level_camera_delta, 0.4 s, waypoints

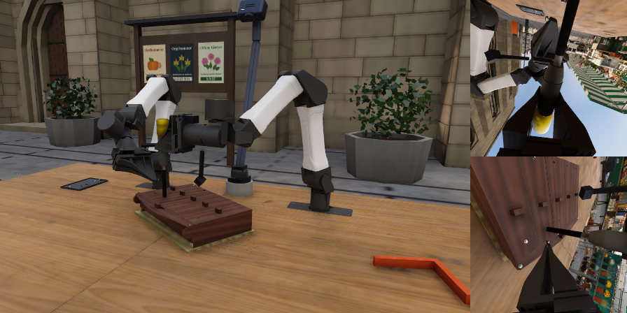R -238 254 966, 45 62 -64, 42 -78 -46, 2. L -202 154 928, -90 -1 44, -44 0 -90, 29. Camera 368, 0 19 98, 100 -1 0

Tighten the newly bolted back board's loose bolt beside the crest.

R500500500500500500498 L500500500500500500495
